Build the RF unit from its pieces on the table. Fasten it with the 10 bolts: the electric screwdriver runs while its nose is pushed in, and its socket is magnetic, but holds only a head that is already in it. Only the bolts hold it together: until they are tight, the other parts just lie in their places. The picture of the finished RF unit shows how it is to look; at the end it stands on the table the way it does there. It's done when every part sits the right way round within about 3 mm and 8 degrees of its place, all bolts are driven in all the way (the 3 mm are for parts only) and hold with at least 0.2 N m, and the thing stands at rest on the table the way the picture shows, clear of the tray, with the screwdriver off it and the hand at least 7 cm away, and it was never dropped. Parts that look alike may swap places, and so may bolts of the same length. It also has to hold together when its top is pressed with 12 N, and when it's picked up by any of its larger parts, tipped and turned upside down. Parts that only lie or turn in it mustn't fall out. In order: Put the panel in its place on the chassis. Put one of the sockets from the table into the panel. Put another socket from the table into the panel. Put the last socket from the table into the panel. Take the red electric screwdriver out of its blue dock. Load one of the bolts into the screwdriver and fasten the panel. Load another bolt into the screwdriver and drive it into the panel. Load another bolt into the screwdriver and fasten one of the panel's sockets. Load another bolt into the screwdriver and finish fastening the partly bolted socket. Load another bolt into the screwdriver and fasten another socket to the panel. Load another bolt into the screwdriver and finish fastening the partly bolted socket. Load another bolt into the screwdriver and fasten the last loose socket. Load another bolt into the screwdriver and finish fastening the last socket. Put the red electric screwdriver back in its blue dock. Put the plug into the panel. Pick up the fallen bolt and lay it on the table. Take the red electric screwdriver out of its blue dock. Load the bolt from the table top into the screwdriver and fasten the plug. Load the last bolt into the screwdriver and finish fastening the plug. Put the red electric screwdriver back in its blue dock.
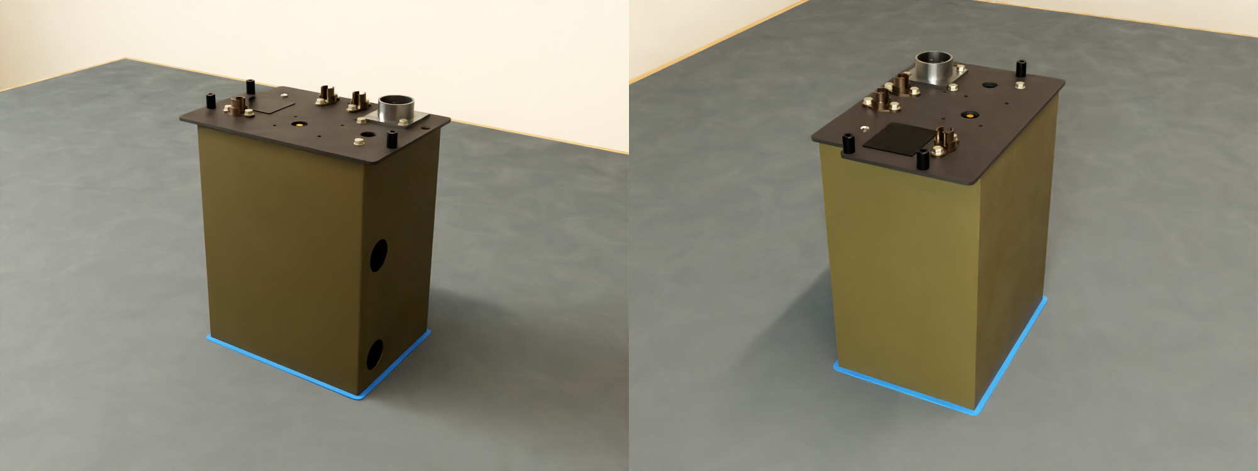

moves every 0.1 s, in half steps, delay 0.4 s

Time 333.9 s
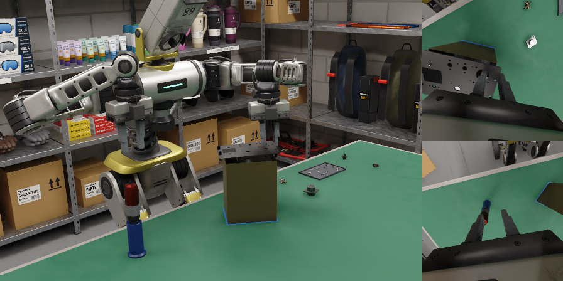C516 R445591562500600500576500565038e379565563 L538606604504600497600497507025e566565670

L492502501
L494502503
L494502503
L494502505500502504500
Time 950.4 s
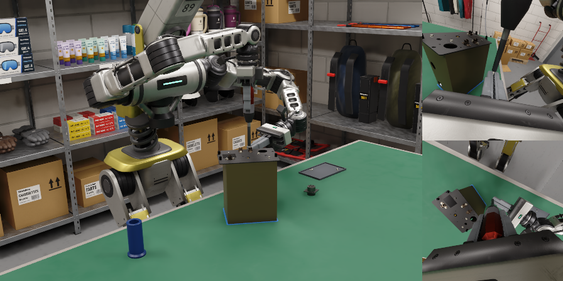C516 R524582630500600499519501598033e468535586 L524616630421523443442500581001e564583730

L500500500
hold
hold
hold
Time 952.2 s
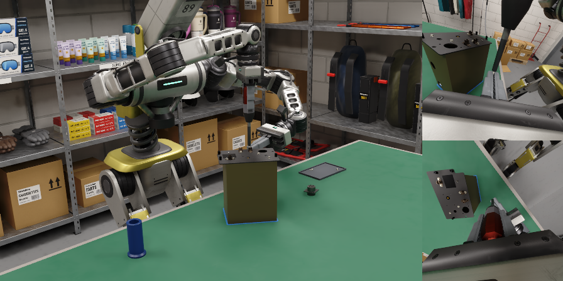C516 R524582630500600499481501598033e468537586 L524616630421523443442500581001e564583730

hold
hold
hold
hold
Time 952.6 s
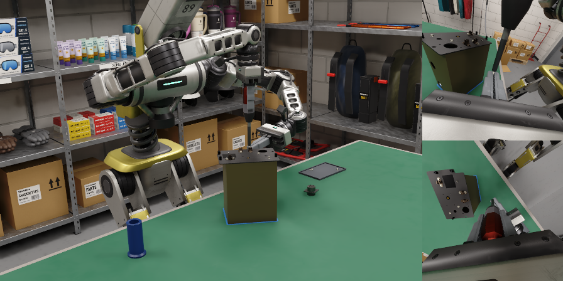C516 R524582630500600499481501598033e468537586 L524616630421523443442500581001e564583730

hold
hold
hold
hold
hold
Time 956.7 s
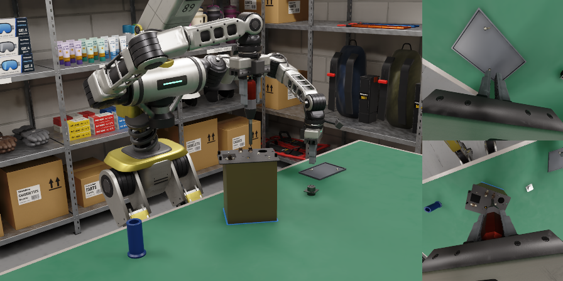C516 R524572603500600499581501558033e457530579 L585647679498600499465498406010e560569743

hold
hold
hold
hold
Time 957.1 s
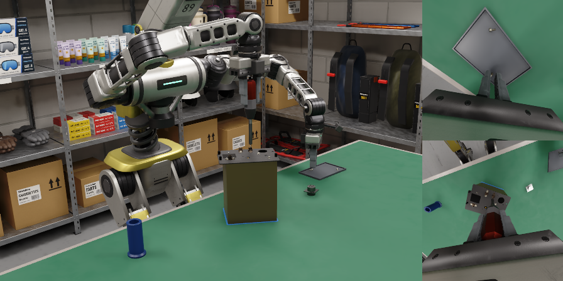C516 R524572603500600499581501558033e457530579 L585651679500600500468500405010e560570742

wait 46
R502504500
R502510502
R500514504
R498514504
R498510500
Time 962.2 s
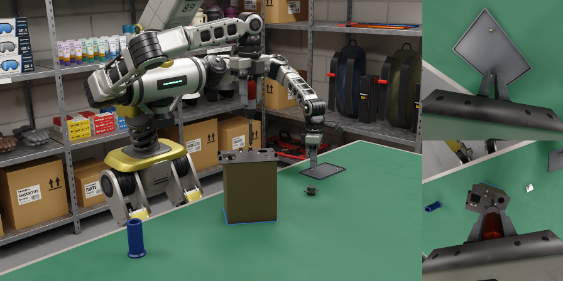C516 R524572603500600499581501558033e457530579 L586651680500600500468500405010e560570742

R498506498
R500506498
R500506500
R500506500
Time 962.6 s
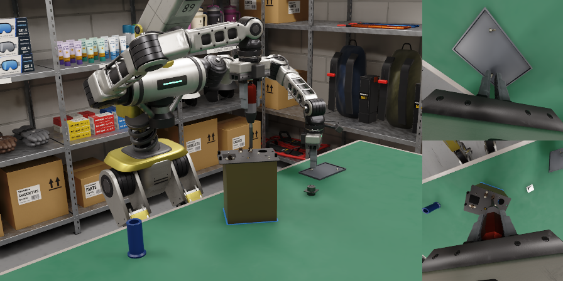C516 R524576604500600499581501558033e457531578 L586651680500600500468500405010e560570742

R500506500500500500500
hold
hold
hold
hold
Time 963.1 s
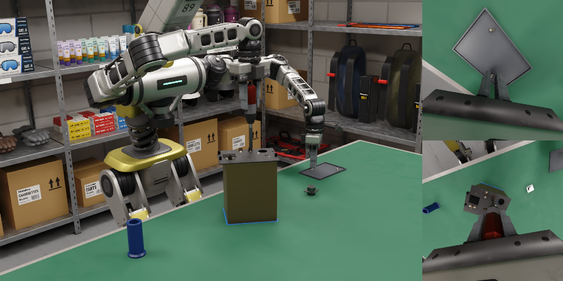C516 R524576604500600499581500558033e457531578 L585651680500600500468500405010e560570742

hold
R500504500
R500502498
R502498498
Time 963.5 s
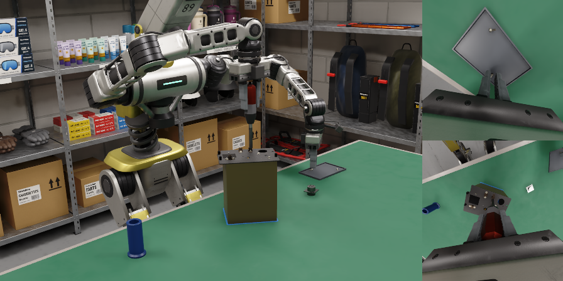C516 R524576604500600500581500558033e457531578 L585651680500600500468500405010e560570742

hold
hold
hold
R498500500
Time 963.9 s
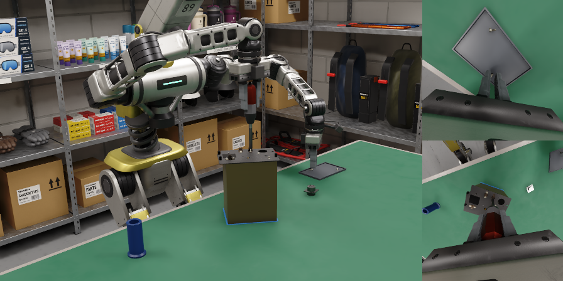C516 R523576604500600500581500558033e457531578 L585651680500600500468500405010e560570742

hold
R498500496
hold
R500498496
R502498500
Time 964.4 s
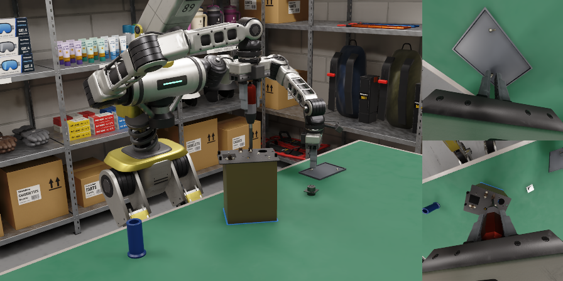C516 R524576604500600500581500558033e457531578 L586651680500600500468500405010e560570742

hold
R502498502
R502498504
R499498506
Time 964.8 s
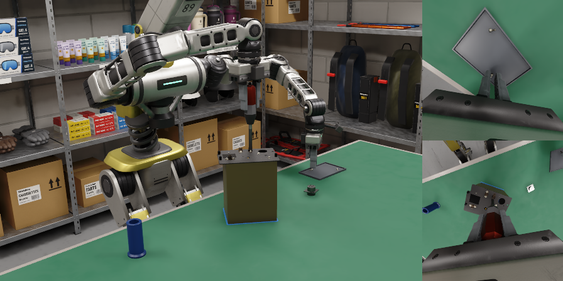C516 R523576603500600500581500558033e456532577 L586651680500600500468500405010e560570742

R494498505e496492500
R494498501
R496498498
R500498498
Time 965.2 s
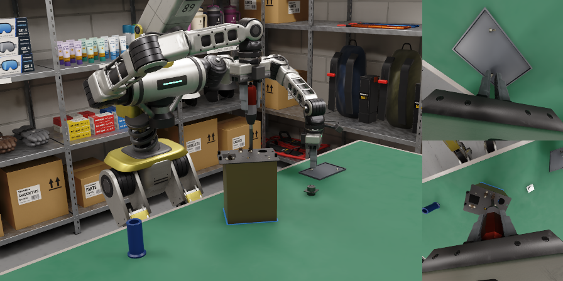C516 R524576603500600500581500558033e457532578 L586651680500600500468500405010e560570742

R502498498
hold
R500500500
hold
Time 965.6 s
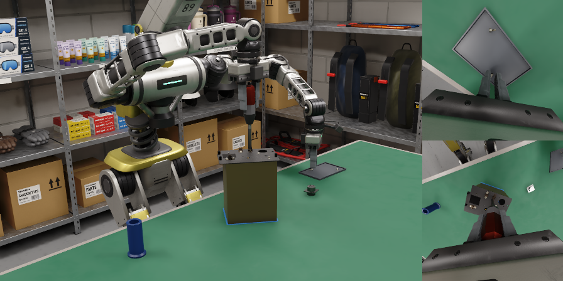C516 R523576604500600499581500558033e456531577 L586651680500600500468500405010e560570741

hold
hold
hold
hold
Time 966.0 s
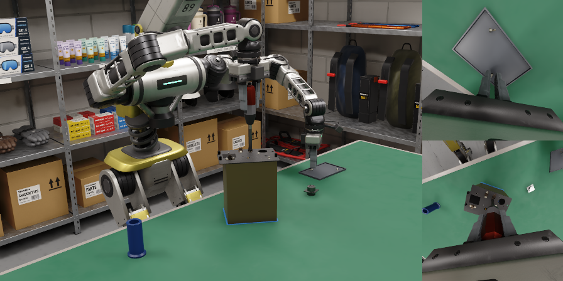C516 R523576603500600500581500558033e456531577 L585651680500600500468500405010e560570741

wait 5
R502502500
R502504500
R504502500
hold
hold
R502500502
R502500504
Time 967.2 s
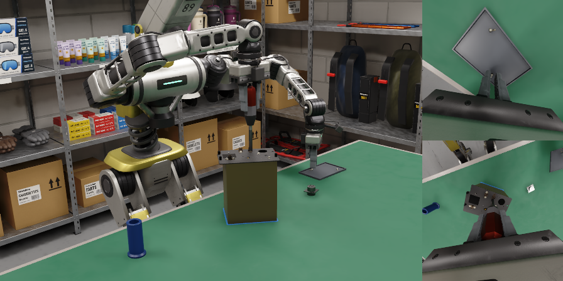C516 R523577603500600500581500558033e456531577 L586651680500600500468500405010e560570741

R501498506
R498500504
R496500500
R496500498
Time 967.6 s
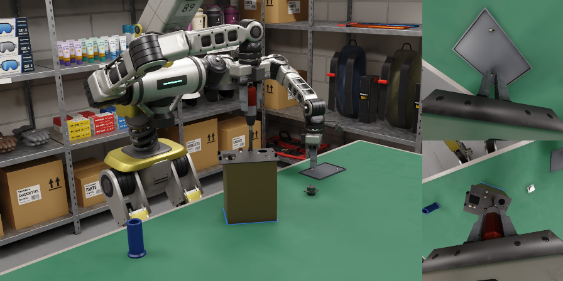C516 R524577603499600499581501558033e457531578 L585651680500600500468500405010e560570741

R498500496
hold
R502500496
hold
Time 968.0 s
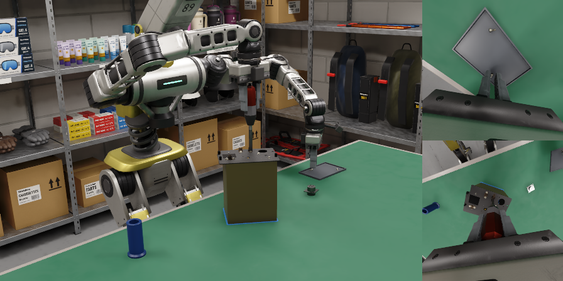C516 R523577604500600499581501558033e457531578 L585651680500600500468500405010e560570741

R504500498
R502500500
R500502502
R498502502
